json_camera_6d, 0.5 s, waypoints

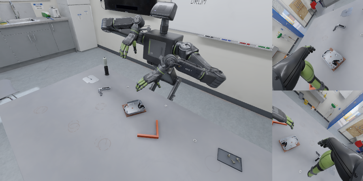R -43 -261 891, -2 78 63, -66 46 -59, 96, tips 15 -12 123, 21 106 124, 4 106 125, -13 107 122, -28 104 102. L 80 -16 812, -2 78 63, 99 -7 12, 96, tips 15 27 114, 21 -121 114, 4 -122 115, -13 -123 111, -28 -116 93. Base. Camera 714, 2 -78 -63
{"right": {"position": [-0.043, -0.261, 0.891], "rotation": [0.749, 0.430, -0.504, -0.662, 0.462, -0.590], "gripper": 0.096, "thumb": [0.015, -0.012, 0.123], "index": [0.021, 0.106, 0.124], "middle": [0.004, 0.106, 0.125], "ring": [-0.013, 0.107, 0.122], "little": [-0.028, 0.104, 0.102]}, "left": {"position": [0.080, -0.016, 0.812], "rotation": [-0.131, -0.626, 0.769, 0.991, -0.066, 0.115], "gripper": 0.096, "thumb": [0.015, 0.027, 0.114], "index": [0.021, -0.121, 0.114], "middle": [0.004, -0.122, 0.115], "ring": [-0.013, -0.123, 0.111], "little": [-0.028, -0.116, 0.093]}, "base": [0.000, 0.000, 0.000]}

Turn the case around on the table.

{"right": {"position": [-0.044, -0.260, 0.891], "rotation": [0.749, 0.429, -0.504, -0.662, 0.463, -0.589], "gripper": 0.096, "thumb": [0.015, -0.012, 0.123], "index": [0.021, 0.106, 0.124], "middle": [0.004, 0.106, 0.125], "ring": [-0.013, 0.107, 0.122], "little": [-0.028, 0.104, 0.102]}, "left": {"position": [0.051, 0.011, 0.842], "rotation": [0.237, -0.607, 0.759, 0.971, 0.169, -0.168], "gripper": 0.096, "thumb": [0.015, 0.028, 0.114], "index": [0.021, -0.122, 0.114], "middle": [0.004, -0.122, 0.115], "ring": [-0.013, -0.124, 0.111], "little": [-0.029, -0.119, 0.090]}, "base": [0.000, 0.000, 0.000]}
